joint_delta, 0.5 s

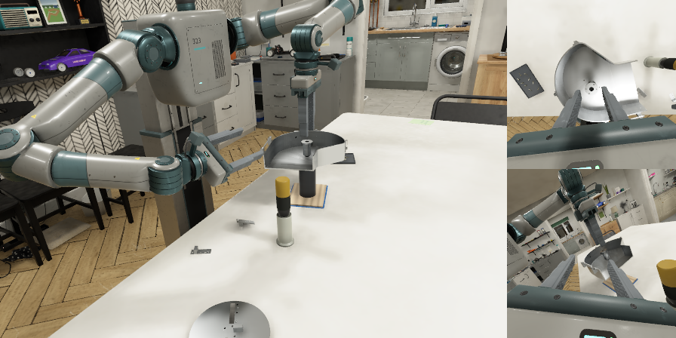R joints -8 69 -14 119 -26 48 116, 421 -230 244, 18 98 -4, 80 -16 -58, 76. L joints 102 12 -104 109 -81 77 101, 497 -25 229, -2 2 -100, 12 -99 -2, 48. Torso joints 733. Base. Camera 925 -927 563, -52 74 -42, 83 55 -8

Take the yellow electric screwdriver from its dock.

R537514491507434493467497 L516560507554506513433490 B500500500
